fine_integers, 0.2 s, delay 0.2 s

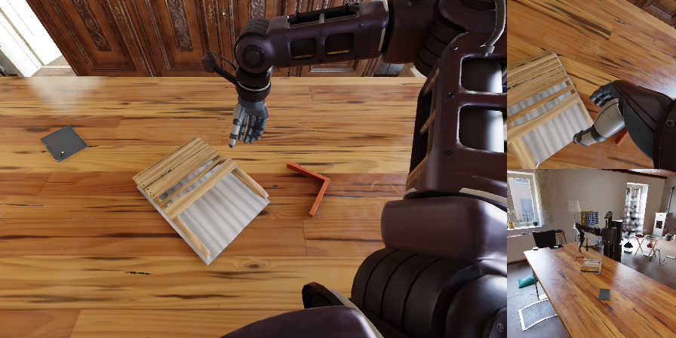R 456 -144 187, -35 49 -80, 61 -53 -59, 63, tips 12 2 105, 18 78 105, 3 78 106, -10 78 102, -23 79 90. Base. Head -24 53. Camera 119 -32 548, 55 -24 -80, -41 -91 0
45583,-14368,18736,-23079,-9864,1819,6343,1220,157,10485,1805,7750,10530,336,7770,10558,-1024,7788,10233,-2346,7859,9043,0,0,0,-4190,9263

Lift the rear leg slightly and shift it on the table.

47590,-14959,17204,-21950,-6512,1916,6375,1224,138,10482,1801,7770,10528,341,7789,10559,-1019,7807,10232,-2322,7831,9027,1,5,1,-4188,9263
